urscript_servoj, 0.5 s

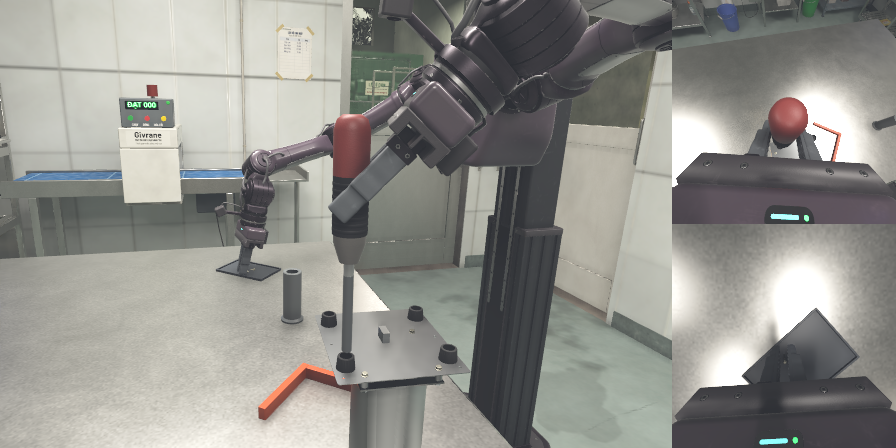R joints 53 26 -63 59 -63 -33 92, 609 -176 17, 22 4 -97, 18 -98 0, 10. L joints -21 107 13 67 -45 39 73, 566 601 362, 63 -24 -74, -36 -93 0, 33. Torso joints 761. Base. Camera 687 989 447, -27 -93 -25, -96 27 3
servoj([0.9300, 0.4582, -1.1023, 1.0251, -1.0955, -0.5842, 1.6114]) # right
rq_move(232) # right
servoj([-0.3706, 1.8597, 0.2214, 1.1762, -0.7777, 0.6759, 1.2689]) # left
rq_move(178) # left
set_torso([0.761])
set_base([0.000, 0.000, 0.0000])

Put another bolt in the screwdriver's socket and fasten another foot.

servoj([0.9288, 0.4571, -1.1041, 1.0224, -1.0946, -0.5843, 1.6100]) # right
servoj([-0.3524, 1.8780, 0.2201, 1.1659, -0.7993, 0.6919, 1.2692]) # left
rq_move(254) # left
set_base([0.000, 0.000, -0.0001])
